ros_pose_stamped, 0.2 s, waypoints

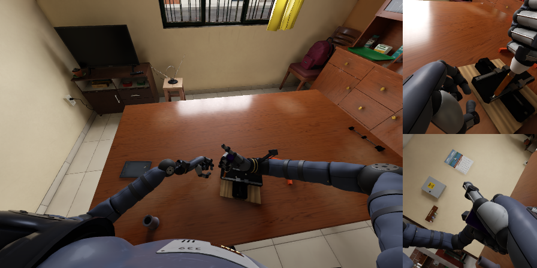R 358 -23 231, -74 62 26, 65 75 9, 0, tips 64 98 78, 21 33 76, 5 30 68, -11 28 62, -27 36 69. L 408 7 70, -21 -76 -61, -97 26 0, 3, tips 17 -34 107, 18 -60 108, 6 -43 74, -10 -41 66, -21 -39 59. Base. Head 9 50. Camera 126 12 693, 63 10 -77, 16 -99 0
right_pose: {position: {x: 0.3582, y: -0.0229, z: 0.2309}, orientation: {x: -0.178, y: -0.580, z: -0.305, w: 0.734}}
right_gripper: {position: 0.0000}
right_thumb: {thumb_x: 0.0639, thumb_y: 0.0977, thumb_z: 0.0775}
right_index: {index_x: 0.0211, index_y: 0.0327, index_z: 0.0756}
right_middle: {middle_x: 0.0052, middle_y: 0.0299, middle_z: 0.0679}
right_ring: {ring_x: -0.0108, ring_y: 0.0281, ring_z: 0.0621}
right_little: {little_x: -0.0272, little_y: 0.0356, little_z: 0.0691}
left_pose: {position: {x: 0.4076, y: 0.0074, z: 0.0705}, orientation: {x: 0.546, y: -0.713, z: 0.268, w: 0.349}}
left_gripper: {position: 0.0029}
left_thumb: {thumb_x: 0.0175, thumb_y: -0.0339, thumb_z: 0.1066}
left_index: {index_x: 0.0182, index_y: -0.0603, index_z: 0.1080}
left_middle: {middle_x: 0.0064, middle_y: -0.0431, middle_z: 0.0741}
left_ring: {ring_x: -0.0096, ring_y: -0.0405, ring_z: 0.0658}
left_little: {little_x: -0.0210, little_y: -0.0391, little_z: 0.0594}
base: {forward: 0.0000, left: 0.0000, turn_left: 0.000}
head: {pan: 0.163, tilt: 0.873}

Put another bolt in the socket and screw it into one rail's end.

right_pose: {position: {x: 0.3581, y: -0.0219, z: 0.2317}, orientation: {x: -0.178, y: -0.581, z: -0.305, w: 0.733}}
right_thumb: {thumb_x: 0.0644, thumb_y: 0.0954, thumb_z: 0.0794}
right_index: {index_x: 0.0213, index_y: 0.0328, index_z: 0.0697}
right_middle: {middle_x: 0.0052, middle_y: 0.0325, middle_z: 0.0623}
right_ring: {ring_x: -0.0110, ring_y: 0.0307, ring_z: 0.0583}
right_little: {little_x: -0.0273, little_y: 0.0361, little_z: 0.0656}
left_pose: {position: {x: 0.4075, y: 0.0074, z: 0.0705}, orientation: {x: 0.546, y: -0.713, z: 0.268, w: 0.349}}
left_gripper: {position: 0.0025}
left_thumb: {thumb_x: 0.0175, thumb_y: -0.0343, thumb_z: 0.1067}
left_index: {index_x: 0.0182, index_y: -0.0602, index_z: 0.1080}
left_middle: {middle_x: 0.0064, middle_y: -0.0432, middle_z: 0.0743}
left_ring: {ring_x: -0.0096, ring_y: -0.0407, ring_z: 0.0662}
left_little: {little_x: -0.0209, little_y: -0.0391, little_z: 0.0595}
head: {pan: 0.161, tilt: 0.873}
